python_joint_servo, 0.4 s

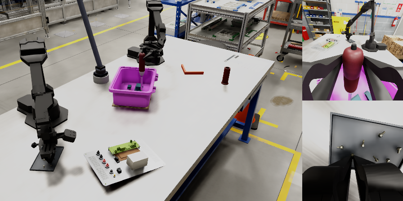R joints -36 12 117 0 50 -81, 346 -681 15, 0 -1 -100, -71 70 -1, 2. L joints 45 6 113 99 46 64, 301 21 230, -4 -97 -24, -100 4 0, 35. Camera 1162 -1195 852, -47 72 -52, 83 56 3
right.servo_j([-0.632, 0.215, 2.041, -0.005, 0.881, -1.420])
right.gripper.move(0.002)
left.servo_j([0.792, 0.101, 1.964, 1.721, 0.798, 1.112])
left.gripper.move(0.035)

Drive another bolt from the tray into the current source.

right.gripper.move(0.000)
left.servo_j([0.792, 0.104, 1.964, 1.721, 0.798, 1.112])
left.gripper.move(0.025)
